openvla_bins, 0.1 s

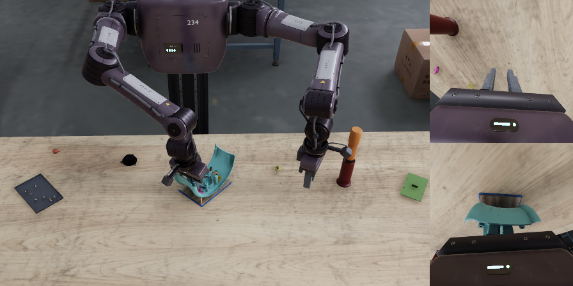R -63 126 1555, 16 55 82, -84 -36 40, 6. L 282 112 1469, 0 75 66, -44 59 -67, 26. Base. Camera 1176, 0 -75 -66

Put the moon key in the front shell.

128 128 128 128 128 128 0 128 128 128 128 128 128 60 128 128 128
